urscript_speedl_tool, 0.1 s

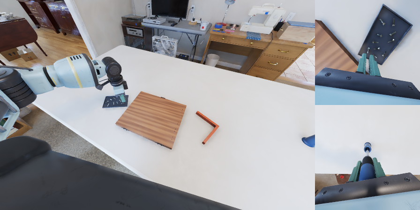R 720 264 184, 0 100 0, 24 0 97, 32. L -205 458 430, 0 100 0, -33 0 94, 10. Base. Head 14 50. Camera 1259, 0 77 64, 100 0 0

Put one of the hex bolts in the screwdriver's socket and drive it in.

speedl(in_tool([0.000, 0.000, 0.000, 0.00, 0.00, 0.00]), a=5) # right
rq_move(255) # right
speedl(in_tool([0.022, 0.008, 0.061, 0.03, -0.08, 0.20]), a=5) # left
rq_move(232) # left
set_base([0.000, 0.000, 0.00])
set_head([0.00, 0.00])
